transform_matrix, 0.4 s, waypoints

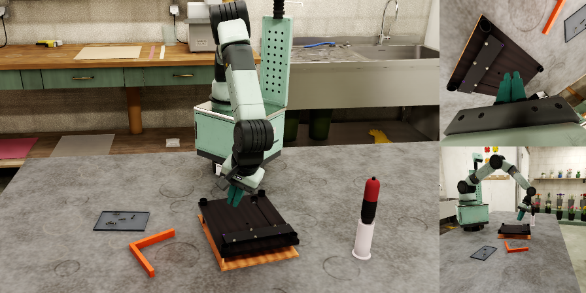R 383 273 146, -16 -34 -93, 26 -92 29, 6. Camera 1141 840 712, -71 -58 -40, -63 78 0
matrix: 0.952 0.262 -0.156 0.383 0.197 -0.919 -0.341 0.273 -0.233 0.294 -0.927 0.146; gripper: 0.006

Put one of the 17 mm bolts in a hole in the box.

matrix: 0.722 0.617 -0.313 0.350 0.535 -0.785 -0.311 0.364 -0.438 0.058 -0.897 0.127; gripper: 0.000
